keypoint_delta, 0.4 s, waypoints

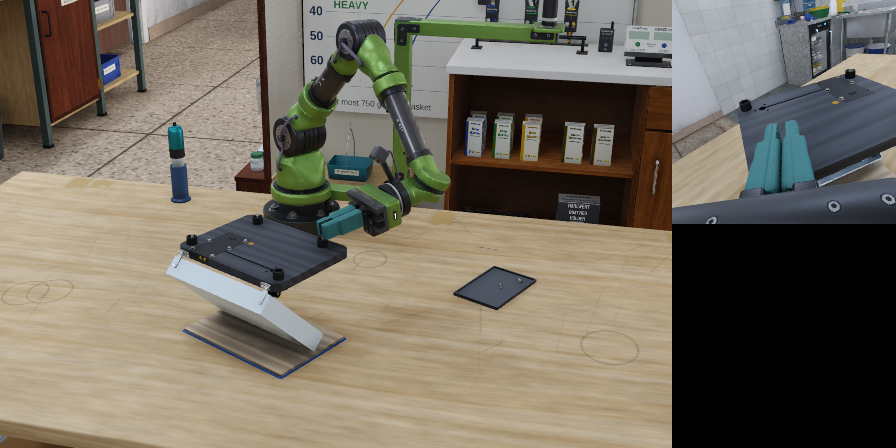R -21 639 1446, -84 16 -52, -53 -2 85, 6. Camera 840, 0 40 92, 100 1 0

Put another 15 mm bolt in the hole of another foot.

R500500500509500487493500513
